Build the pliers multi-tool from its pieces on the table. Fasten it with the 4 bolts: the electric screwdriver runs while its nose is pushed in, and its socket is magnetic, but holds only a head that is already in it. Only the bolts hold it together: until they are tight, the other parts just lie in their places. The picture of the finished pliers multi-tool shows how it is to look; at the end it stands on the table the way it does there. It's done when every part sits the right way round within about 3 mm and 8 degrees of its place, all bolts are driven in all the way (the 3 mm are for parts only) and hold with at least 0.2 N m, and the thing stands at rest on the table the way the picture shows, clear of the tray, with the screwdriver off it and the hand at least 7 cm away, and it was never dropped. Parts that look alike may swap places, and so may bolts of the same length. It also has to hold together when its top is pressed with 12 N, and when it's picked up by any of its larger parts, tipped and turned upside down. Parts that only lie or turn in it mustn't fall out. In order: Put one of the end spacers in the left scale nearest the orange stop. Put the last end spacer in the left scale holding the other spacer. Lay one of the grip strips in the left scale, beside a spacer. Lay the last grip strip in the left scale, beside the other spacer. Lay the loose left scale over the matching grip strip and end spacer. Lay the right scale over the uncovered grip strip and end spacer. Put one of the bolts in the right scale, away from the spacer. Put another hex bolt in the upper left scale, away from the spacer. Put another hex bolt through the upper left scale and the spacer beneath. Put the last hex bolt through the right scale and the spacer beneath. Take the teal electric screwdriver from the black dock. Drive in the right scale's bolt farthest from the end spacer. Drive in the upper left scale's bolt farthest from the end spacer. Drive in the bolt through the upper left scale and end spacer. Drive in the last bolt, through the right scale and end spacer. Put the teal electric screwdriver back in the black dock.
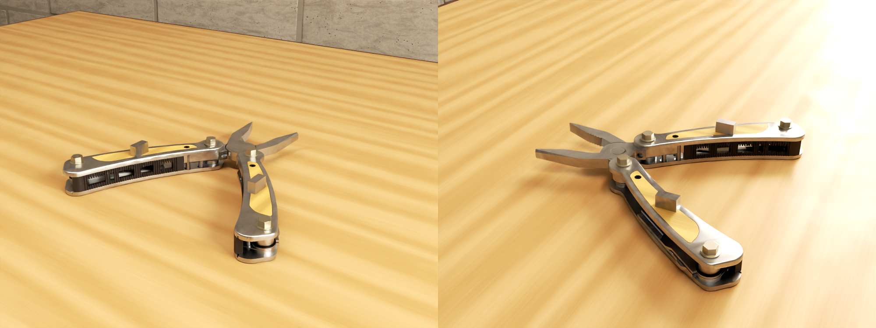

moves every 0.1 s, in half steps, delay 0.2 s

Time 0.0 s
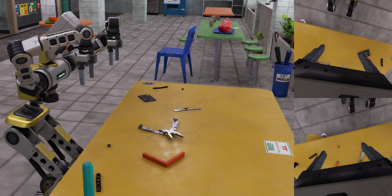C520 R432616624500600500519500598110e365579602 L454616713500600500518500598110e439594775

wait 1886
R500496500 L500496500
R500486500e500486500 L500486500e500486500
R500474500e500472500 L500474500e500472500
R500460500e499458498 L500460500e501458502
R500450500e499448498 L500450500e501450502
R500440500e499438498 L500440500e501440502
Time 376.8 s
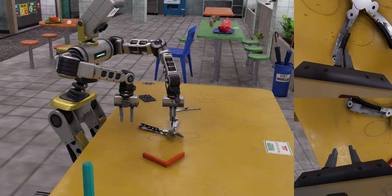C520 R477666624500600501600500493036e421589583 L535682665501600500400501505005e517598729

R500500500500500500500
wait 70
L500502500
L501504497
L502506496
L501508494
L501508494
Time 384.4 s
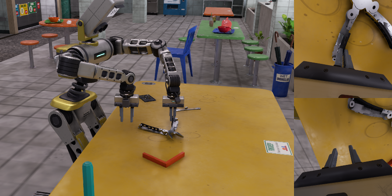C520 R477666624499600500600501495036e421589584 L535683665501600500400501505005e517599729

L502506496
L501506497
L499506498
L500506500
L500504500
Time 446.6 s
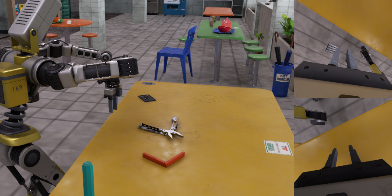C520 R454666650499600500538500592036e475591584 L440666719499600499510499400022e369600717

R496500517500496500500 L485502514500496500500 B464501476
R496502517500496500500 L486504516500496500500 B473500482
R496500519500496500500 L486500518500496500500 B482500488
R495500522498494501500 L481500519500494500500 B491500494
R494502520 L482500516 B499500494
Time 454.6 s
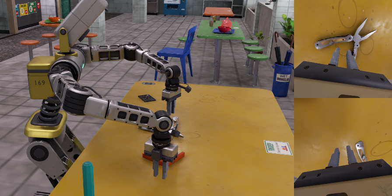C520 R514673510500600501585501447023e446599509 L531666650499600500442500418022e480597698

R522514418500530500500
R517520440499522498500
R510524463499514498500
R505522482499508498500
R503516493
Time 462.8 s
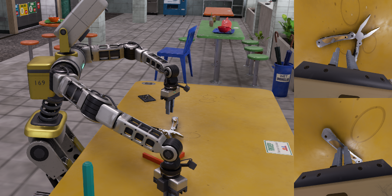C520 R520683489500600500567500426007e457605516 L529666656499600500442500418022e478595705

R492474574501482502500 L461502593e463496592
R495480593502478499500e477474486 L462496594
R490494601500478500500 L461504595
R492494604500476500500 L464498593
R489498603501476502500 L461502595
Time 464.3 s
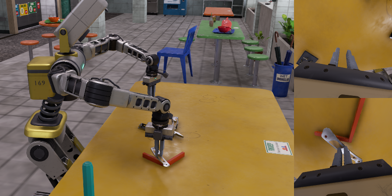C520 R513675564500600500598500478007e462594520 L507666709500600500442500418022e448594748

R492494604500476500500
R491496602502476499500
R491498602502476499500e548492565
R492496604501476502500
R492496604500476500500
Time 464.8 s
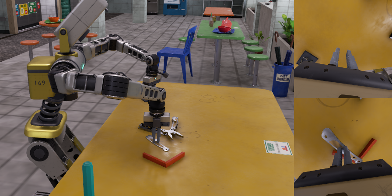C520 R510674595500600500600500503007e475592535 L507666709500600500442500418022e449594748

R492496604500476500500
R492496604502476499500
R491494602502476499500
R491496602500476500500e524502587
R492496600500476500500 Le499496498
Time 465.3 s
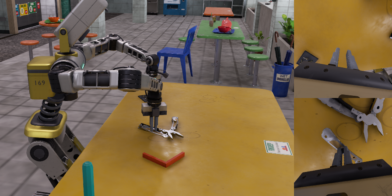C520 R508673620500600500597500523007e485593556 L507666709500600500442500418022e449594748

R494496596502476499500
R494500581502480499500
R494510563500486500500
R497522540500492500500
R500528519500496500500
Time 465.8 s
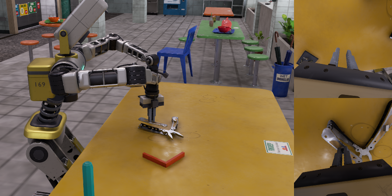C520 R506673643500600499591501541007e488596577 L507666709500600500442500418022e448594748

R501526506
R500518500
R500508500502500499500e501498502
Le501500502
hold
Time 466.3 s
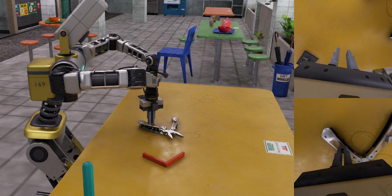C520 R506679645500600500591500542007e489599580 L507666709500600500442500418022e449593748

hold
R502498499
hold
hold
hold
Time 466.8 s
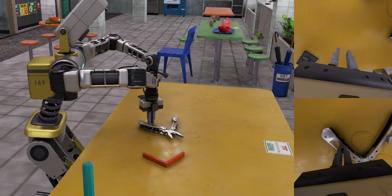C520 R506679645500600500591500542007e489599580 L507666709500600500442500418022e449594748

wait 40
R500500500
R500504500
R500508500
R501508502
R501508502
R500508500
R499506498
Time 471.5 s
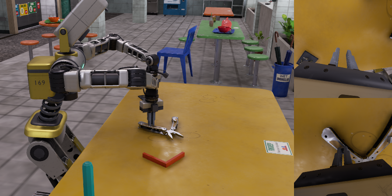C520 R506681645500600500591500542007e489600580 L507666709500600500442500418022e449594748

R500504500
R500504500
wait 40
R500504500500500500515
hold
hold
hold
hold
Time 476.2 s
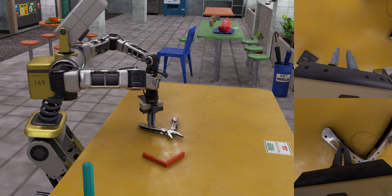C520 R506682645500600500591500542007e489601580 L507666709500600500442500418022e449594748

hold
hold
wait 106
R500496500
R500492500
R500478500
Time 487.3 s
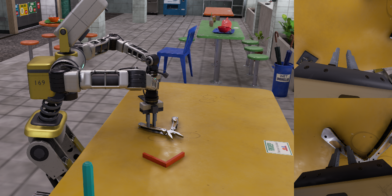C520 R506682645500600500591500542022e489601580 L507666709500600500442500418022e449594748

R500462500
R500450500
R502446499
R500452500
R500464500
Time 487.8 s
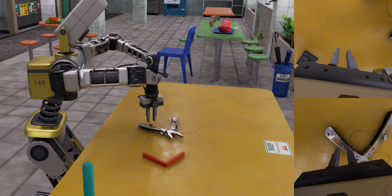C520 R506672645500600500591500542022e488595579 L507666709500600500442500418022e449594748

R500480500
R500492500
hold
hold
hold
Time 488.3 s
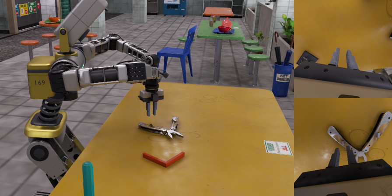C520 R506667645500600500591500542022e488592578 L507666709500600500442500418022e449594748

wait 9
L498500501 B497500503
R498500508500498500500 L494500509500498500500 B487500514
R496500524500494500500 L483500522500494500500 B472499528
R489498540500490500500 L470498538501490497500 B458498542
R485496545500488500500 L462498545501488497500 B448498552
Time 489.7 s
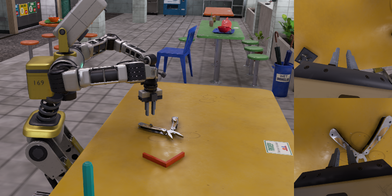C520 R497667654500600500587501550022e485593583 L493666717499600500449500414022e437594751

R486498542499490498500 L463498540500490500500 B442497558
R490500532499492498500 L471500530500492500500 B439497561
R493500519 L482498516 B441497559
R498500504 L495498503 B447497554
R505500490503502501500 L511500491499502503500 B456498544
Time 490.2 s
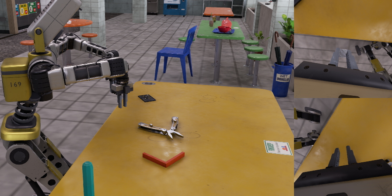C520 R459667676500600499571501571022e460594606 L438666736501600500474500404022e370595754

R516500476503506501500 L528502480499506503500 B469499532
R524500466500510500500 L541502474500508500500 B483500517
R526504462498510501500 L547502473500510500500 B499500510
R520502471500508500500 L536502478500508500500 B515500516
R505502497500500500500 L507502496500502500500 B530500533
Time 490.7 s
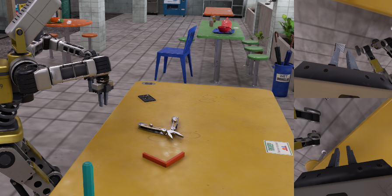C520 R444666674500600500567500574022e451593605 L419666734500600500479500402022e351595748

R489502524498492501500 L475502516500494500500 B543502550
R476502537498488501500 L453502527500488500500 B552503561
R475500535500490500500 L454502524498488501500 B557504566
R482500523500492500500e483496522 L465502512498492501500 B556503567
L483500503 B551503562
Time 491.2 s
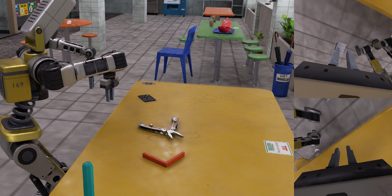C520 R449667705500600500548500588022e469594639 L412666758500600500502500400022e341595757

R501500497500500500500 L503500498 B542502551
R512500485500506500500 L526498496500506500500 B530502535
R527498476502512499500 L547498492500510500500 B514501517
R538498467502514499500 L558498487501514502500 B503500500
R542498462501514502500 L565498483503516501500e566490508 B501500486
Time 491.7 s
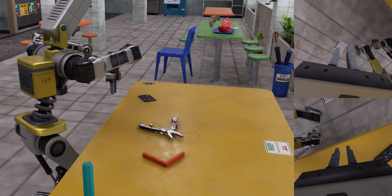C520 R453667729500600499536500593022e483593666 L409666776500600499516499401022e339595764

R542500462501514502500 L567498482502514499500 B504500473
R538502467500514500500 L561500485500512500500 B507500461
R531498466500512500500 L552498481500512500500 B510499451
R526500467500510500500e517488470 L547500480500512500500 B512499442
R522502472498510501500 L542502481500510500500 B513499434
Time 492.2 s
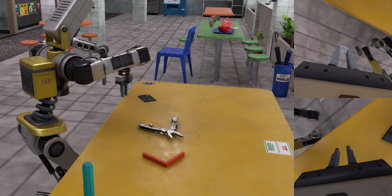C520 R472667712500600500556500583022e494592646 L440666768500600500492500400022e371594770

R517500475498508501500 L534500483500508500500 B513499427
R511498476500506500500 L525498484499506498500 B514499423
R508500483500506500500 L519500486499504498500 B514499422
R504500491 L511502491502504499500 B514499423
L503500498502502499500 B514499426
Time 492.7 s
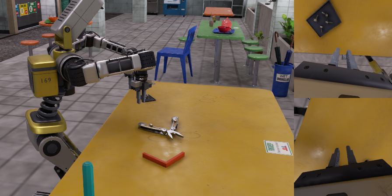C520 R497667683500600500581500559022e498590614 L485666746500600499459499409022e419594769

R499500503 L495498503 B513499430
R497500511499496498500 L490500511500496500500 B512500437
R496500519499494498500 L487500517500494500500 B510500445
R497500525500494500500 L483500525500494500500 B508500455
R498500530500492500500 L477500531500492500500 B506499467
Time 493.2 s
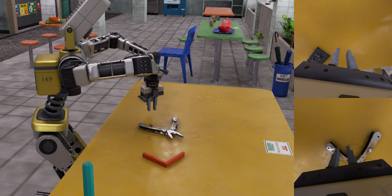C520 R509667659500600500593500538022e493590593 L513666723500600500438500422022e453594762

R496500535500490500500 L476500537500490500500 B504500479
R497500540500490500500 L473500543499490498500
R495500541500490500500 L473500543499490498500
R495498534500492500500 L476500534500490500500e472494523
R497500518500494500500 L486500518
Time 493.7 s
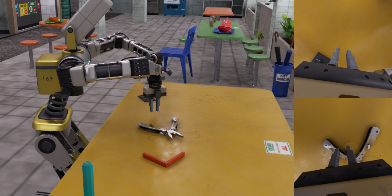C520 R510667662500600500592500540022e491592595 L512666726501600500440500420022e454594766

hold
R501502502
R501498502
R499498503 L499498503
hold
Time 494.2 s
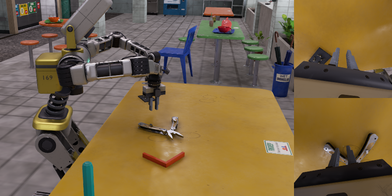C520 R509667665500600500590500543022e491592598 L510666728500600500442500418022e452594767

hold
L500500500
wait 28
L499502506497504499500
L497504511493510497500
L494508525484520493500
L491512539476532489503
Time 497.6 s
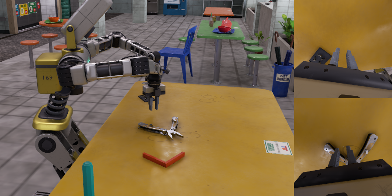C520 R509667665500600500590500543022e491592598 L510666730501600498439499420022e450594769

L487516551470544486500
L484518557464550485495
L482518561462554484500
L480518562462554484500
L480516562463554483500
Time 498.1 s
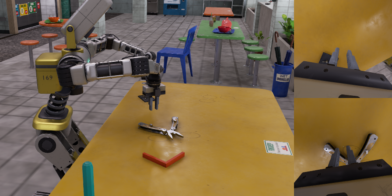C520 R509667665500600500590500543022e491592598 L507670742507596472416490447020e434601777

L479516560463556483500
L480518558464552485500
L483520551467546485503
L487522539475536487500
L490524525485524491495
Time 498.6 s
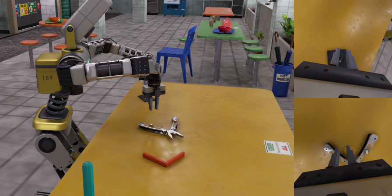C520 R509667665500600500590500543022e491592598 L501675758498580440400494495021e436608776

L494522513492512495500
L499518506
L501512502
hold
hold
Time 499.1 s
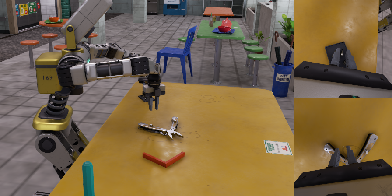C520 R509667665500600500590500543022e491592598 L499680762493573433401500510018e442613772

hold
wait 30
L500504500500502500500
L500510500500506500500
L500516500500508500500
L500518500500508500500
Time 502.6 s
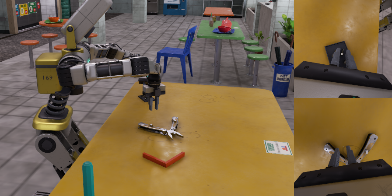C520 R509667665500600500590500543022e491592598 L499681763492574433401500511018e443613772

L499516498500506500500
L499512498
L500510500
L501510502
L501508502
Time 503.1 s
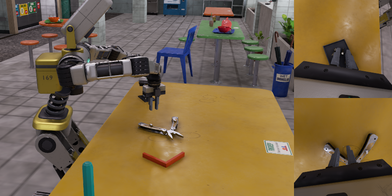C520 R509667665500600500590500543022e491592598 L499685762489574433401500516018e446616770

L500504500
L500502500
L500502500
hold
hold
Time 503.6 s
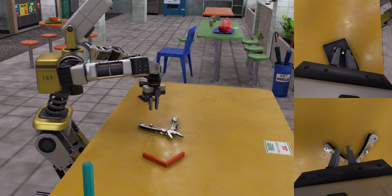C520 R509667665500600500590500543022e491592598 L499686763489574433401500516018e446617769

hold
hold
hold
hold
hold
hold
hold
hold
hold
hold
L500502500500500500482
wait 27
R501498497 L500498500
R501494490 L500492500
R502486477 L501482497
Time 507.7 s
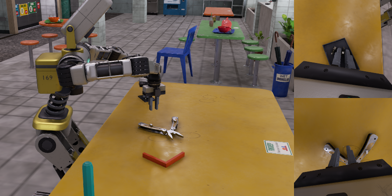C520 R509667665500600500590500543022e491592598 L499686763489574433401500516014e446617769

R506472456 L501468487502504496500
R509462440 L505460473505508492500e477462519
R513452426 L508462452509514487500
R516446417 L509470431512520481500
R516444412 L511482413516526476500
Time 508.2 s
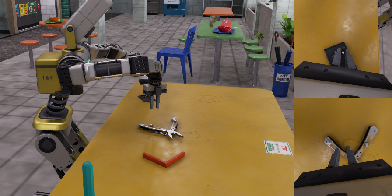C520 R511658652500600500590500543022e490587585 L500678757489577437403505522014e442610773

R513444412 L515492403518530472500
R514446413 L517496399519530469500
R516446412 L517496399519530469500
R516444412 L517496399517530470500e524486490
R515446415 L517496399518530472500
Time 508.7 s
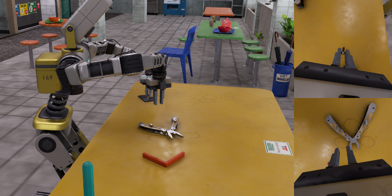C520 R515645631500600500590500543022e482581565 L504676734495587451414520546014e440606774

R513452423 L518496401518530472500
R509460435 L519498398518530472500
R506474456e480488479 L519500398519530469500
R504486476 L518498397519530469500
R503494489 L517496399518530472500e566486447
